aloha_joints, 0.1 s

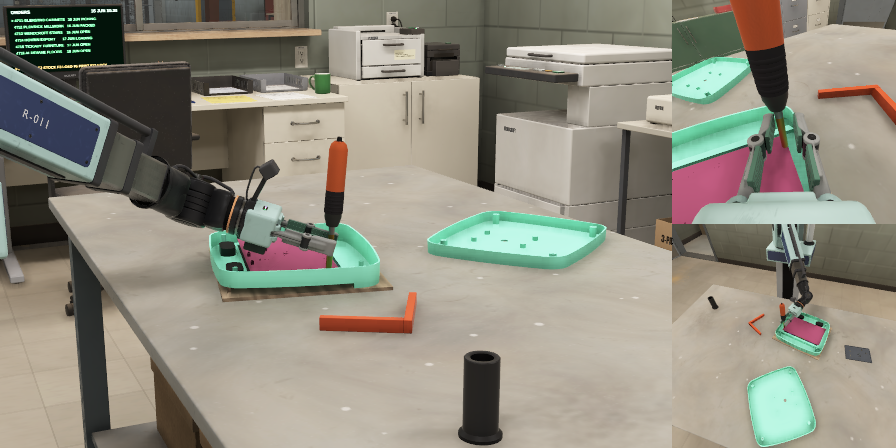R joints -32 62 50 50 -88 -55 -62, 661 158 77, 85 -44 -29, -48 -87 -9, 24. Torso joints 675. Base. Camera 56 -1239 473, 40 89 -23, 91 -41 -1
[-0.562, 1.085, 0.050, 0.050, -1.544, -0.968, -1.081, 0.25, 0.675, 0.000, 0.000, 0.000]

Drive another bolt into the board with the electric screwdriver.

[-0.607, 1.158, 0.086, 0.086, -1.306, -1.364, -1.116, 0.25, 0.675, 0.000, 0.000, 0.000]
